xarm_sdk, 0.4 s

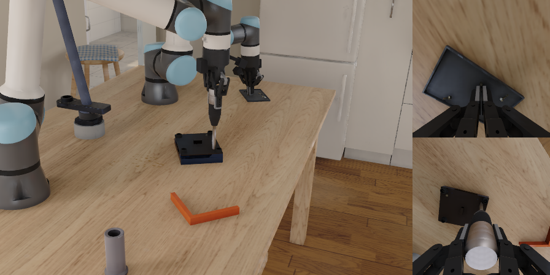R 448 -24 197, 0 -1 -100, 70 -71 1, 37. L 382 619 30, 5 5 -100, -91 41 -3, 2. Camera 890 -1310 658, -31 86 -39, 94 35 2
right.set_servo_cartesian([448.0, -24.3, 197.0, 179.6, 0.3, 44.8])
right.set_gripper_position(371)
left.set_servo_cartesian([382.5, 619.0, 30.0, -178.5, 3.7, -113.9])
left.set_gripper_position(16)

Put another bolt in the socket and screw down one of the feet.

right.set_servo_cartesian([448.0, -24.3, 190.0, 179.6, 0.3, 44.8])
right.set_gripper_position(275)
left.set_servo_cartesian([382.4, 619.0, 28.9, -178.5, 3.8, -113.9])
left.set_gripper_position(0)
